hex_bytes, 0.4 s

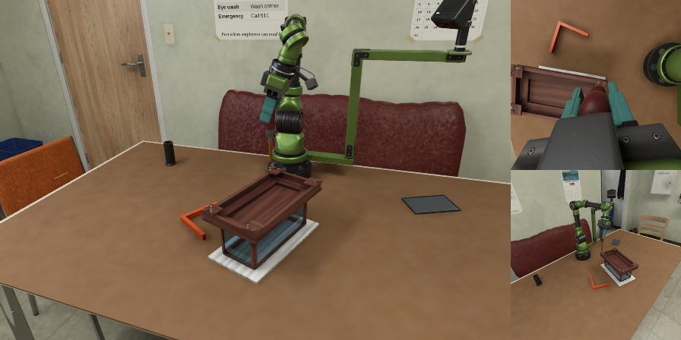R 26 301 983, -32 94 10, 31 0 95, 39. Camera 625, -1 43 90, 100 3 0

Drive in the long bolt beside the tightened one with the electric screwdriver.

80D7FB80D7F1805801B22
